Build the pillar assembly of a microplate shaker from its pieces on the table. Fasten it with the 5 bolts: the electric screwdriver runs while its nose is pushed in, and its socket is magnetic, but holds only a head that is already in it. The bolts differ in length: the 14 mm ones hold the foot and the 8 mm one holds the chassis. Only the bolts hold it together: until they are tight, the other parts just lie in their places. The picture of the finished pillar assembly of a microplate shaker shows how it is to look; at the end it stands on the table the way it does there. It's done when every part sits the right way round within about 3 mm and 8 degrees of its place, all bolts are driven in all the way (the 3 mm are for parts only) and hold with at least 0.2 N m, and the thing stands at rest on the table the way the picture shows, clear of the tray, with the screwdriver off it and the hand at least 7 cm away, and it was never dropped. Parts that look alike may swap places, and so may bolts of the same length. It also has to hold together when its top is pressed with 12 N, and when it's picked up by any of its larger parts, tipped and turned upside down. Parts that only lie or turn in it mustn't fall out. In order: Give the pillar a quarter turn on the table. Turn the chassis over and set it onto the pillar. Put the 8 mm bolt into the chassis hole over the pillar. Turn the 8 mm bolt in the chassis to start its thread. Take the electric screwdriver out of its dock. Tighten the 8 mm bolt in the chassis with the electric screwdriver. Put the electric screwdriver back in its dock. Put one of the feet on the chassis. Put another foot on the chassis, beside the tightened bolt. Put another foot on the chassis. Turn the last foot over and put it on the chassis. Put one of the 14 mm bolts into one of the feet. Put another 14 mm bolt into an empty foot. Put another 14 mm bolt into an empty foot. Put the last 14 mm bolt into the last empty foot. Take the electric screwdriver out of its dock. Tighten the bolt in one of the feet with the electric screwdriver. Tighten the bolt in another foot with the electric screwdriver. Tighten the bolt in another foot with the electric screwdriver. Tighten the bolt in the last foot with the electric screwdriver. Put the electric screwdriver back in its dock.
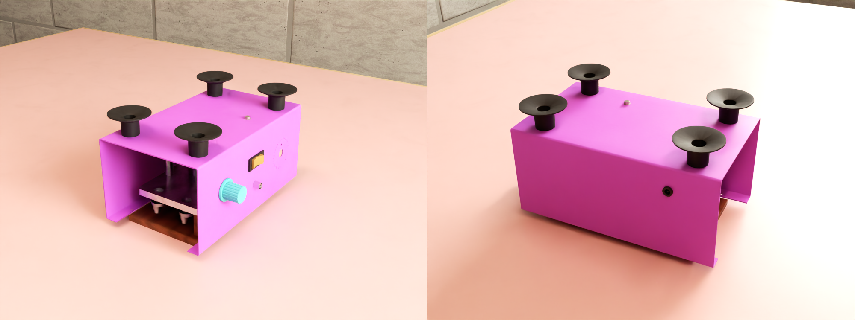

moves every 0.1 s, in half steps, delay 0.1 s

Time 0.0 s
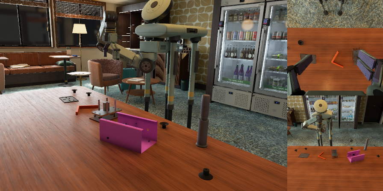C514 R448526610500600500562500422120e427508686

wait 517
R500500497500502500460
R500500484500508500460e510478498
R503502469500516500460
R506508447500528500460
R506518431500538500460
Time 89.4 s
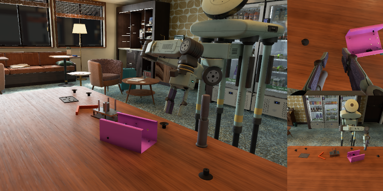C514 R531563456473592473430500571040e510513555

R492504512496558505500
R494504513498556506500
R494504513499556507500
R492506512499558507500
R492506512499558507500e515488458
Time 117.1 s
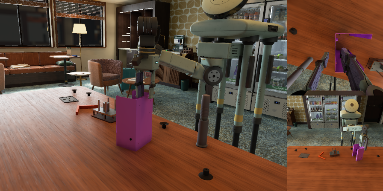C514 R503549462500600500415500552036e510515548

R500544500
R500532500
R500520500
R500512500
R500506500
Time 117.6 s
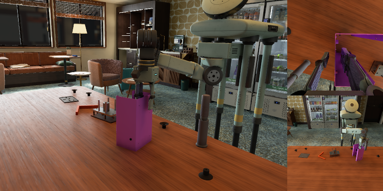C514 R503559462500600500415500552036e508520550

hold
hold
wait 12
R500500500500500500464
hold
hold
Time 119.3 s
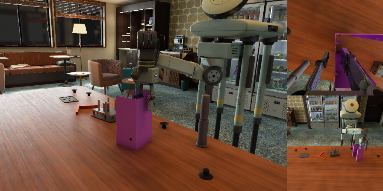C514 R503560462500600500415500552036e508520550

hold
hold
hold
hold
hold
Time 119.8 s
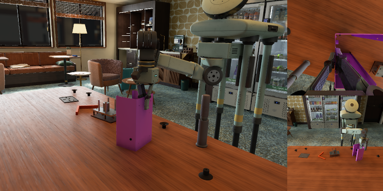C514 R503560462500600500415500552001e508520550

hold
hold
hold
hold
R500500500500500500500
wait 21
R500496500
R500492500
R502482501
R505470504
R513454516
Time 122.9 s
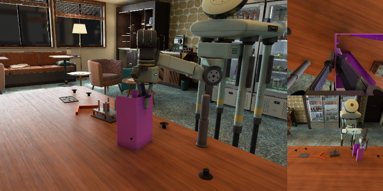C514 R503559462500600499415501552001e508520550

R522448530502500501500
R539442547
R553442558
R560444568
R565448575
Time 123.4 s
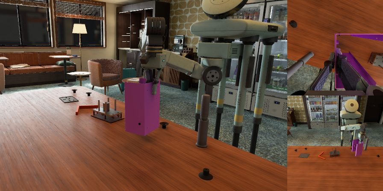C514 R512546473500600499415500553001e509514557

R565454577
R565456577
R567458579e510486556
R567460579
R567462576
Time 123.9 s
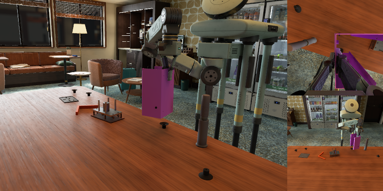C514 R529535492500600499415500553001e511508573

R559464569
R547472553
R537478540
R522486524
hold
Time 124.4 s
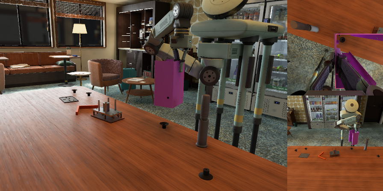C514 R542529507500600500415500552001e515505585

R500496500
hold
hold
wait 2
B500498500
R500496500502500501500 B500496500
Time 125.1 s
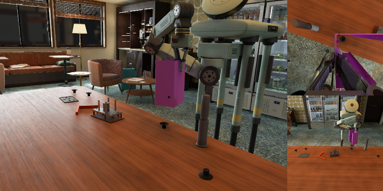C514 R542528507500600500415500552001e515505585

B500492500
B500488500
B500484500
B500481500
B500477500
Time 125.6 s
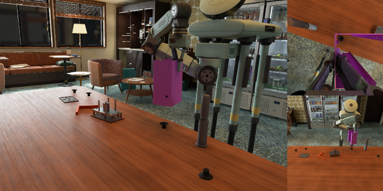C514 R539528511500600500415500552001e512504589

B500474500
B500472500
B500469500
B500466500
B500464500
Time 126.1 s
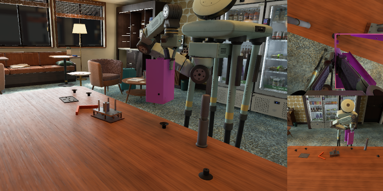C514 R531528521500600500415500552001e504504600

B500461500
B500459500
B500457500
B500456500
B500455500
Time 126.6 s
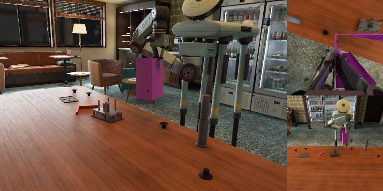C514 R518528538500600500415500552001e491504615

B500454499
B500454499
B500453500
B500452500
B500453500
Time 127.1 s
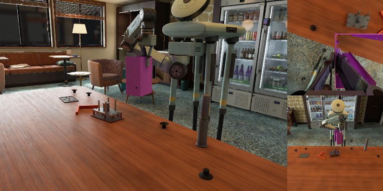C514 R503528556500600500415500552001e476504634

B500454500
B500455500
B500456500
B500457500
B500459500
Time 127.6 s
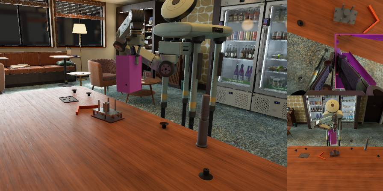C514 R488528575500600500415500552001e461504653

B500461500
B500464500
B500466500
B500468500
B500472500
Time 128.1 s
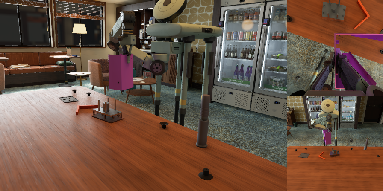C514 R476528591500600500415500552001e449504669

B500475500
B500478500
B500481500
B500484500
B500488500
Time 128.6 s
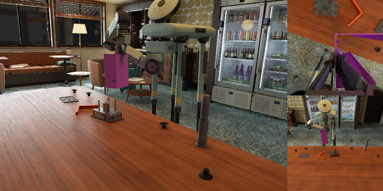C514 R468528601500600500415500552001e441504679

B500492500
B500496500
hold
hold
hold
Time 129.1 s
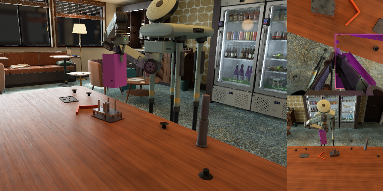C514 R465528604500600500415500552001e438504682

hold
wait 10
R500494500
R497488495500496497500
R494484489497492495500
R490484484495486490500
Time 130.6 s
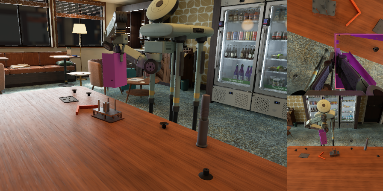C514 R465527603502600499414502551001e438505681

R490484478493480486500e494510492
R487488473491476479500e494512495
R485494471491474477500e489520491
R484500470491472474500e489518491
R485502471492472472500e487520484
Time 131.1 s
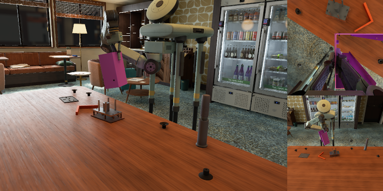C514 R462526597520598494408521532001e436509678

R485502471494474474500e487522478
R486504470495476472500e490518475
R485508469495478469500e488522471
R485508469496480468500e489520470
R482510469496484465500e491522468
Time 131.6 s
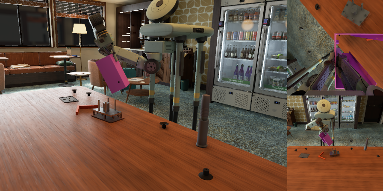C514 R458528589547588496412547509001e432515672

R482510466497490463500
R482510466499496462500
R482512466499500462500
R480514465499506462500
R480514465497510463500
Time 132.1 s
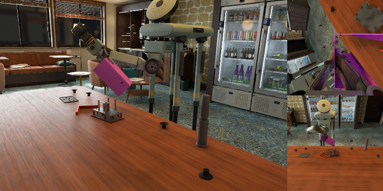C514 R453532580574568498432574503001e429525662

R482514466496516465500
R483514467497520466500
R482514469495524466500
R484512470493526468500
R484512473494526471500
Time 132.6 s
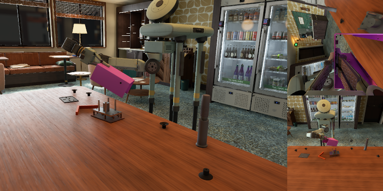C514 R448536571589542481458591508001e427539660

R484512473492528472500e502552528
R484512473491528474500
R484512473489530472500e506570529
R482520472488530474500
R482518472487530475500
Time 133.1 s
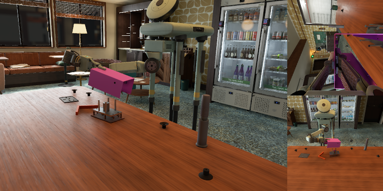C514 R444541563587519455483598508001e428553667

R485514474487526478500
R488518477489522482500
R487518481492516488500
R492514488494512489500
R497506495
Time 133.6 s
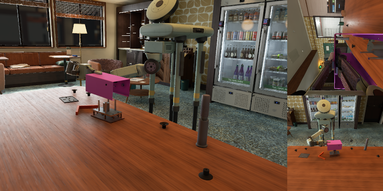C514 R440546557578503437497600502001e431568673

hold
hold
R502496501495500496500
hold
R500496500497500495500
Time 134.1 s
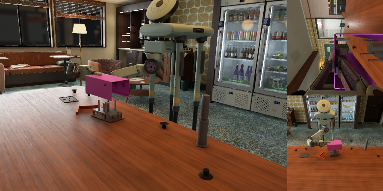C514 R440547556577501436499600500001e432570673

hold
hold
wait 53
R500500500495500496500
R500506500
R500516500497500495500
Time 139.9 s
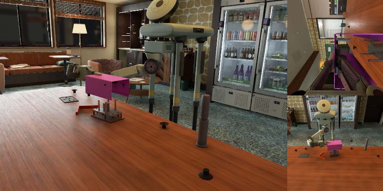C514 R440547556577499436500600499001e432571673

R499524502497500495500
R500534503495500493500
R502542501
R500548500
R500550500
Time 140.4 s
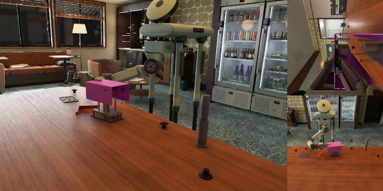C514 R440556556577497436503600498001e434577673

R502550501
R503552500
R500548500
R500542500
R500532500
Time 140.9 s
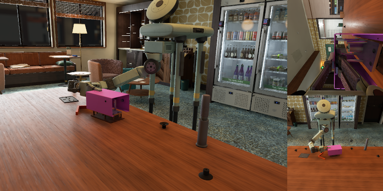C514 R440570556577497436503600498001e437584673

R502524501
R502512501
hold
hold
hold
hold
